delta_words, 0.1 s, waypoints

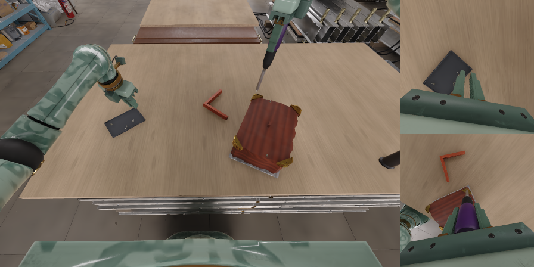R 222 238 482, 0 100 0, 61 0 79, 34. L -264 442 434, 10 98 19, 93 -3 -37, 12. Base. Head 0 56. Camera 536, 0 83 56, 100 0 0

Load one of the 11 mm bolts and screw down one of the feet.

R up 1 tipaway 0 close 10 L left 12 down 10 away 2 tipnear 4 ccw 9 tipleft 1 B500500500 E503498
